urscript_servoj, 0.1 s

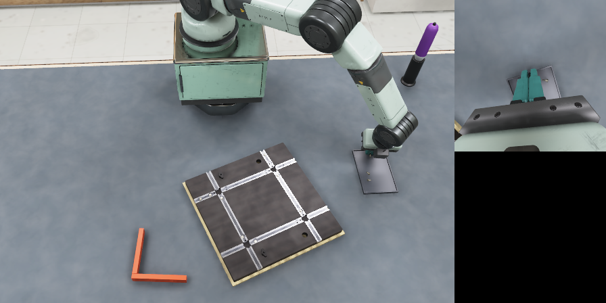R joints -43 69 15 79 7 44 52, 260 424 21, -37 5 -93, 14 99 0, 6. Camera 1001 -31 1071, -58 3 -81, 5 100 0
servoj([-0.7517, 1.2121, 0.2599, 1.3805, 0.1167, 0.7732, 0.9156])
rq_move(240)

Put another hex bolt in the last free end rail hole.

servoj([-0.7512, 1.2029, 0.2604, 1.3860, 0.1175, 0.7765, 0.9170])
rq_move(237)
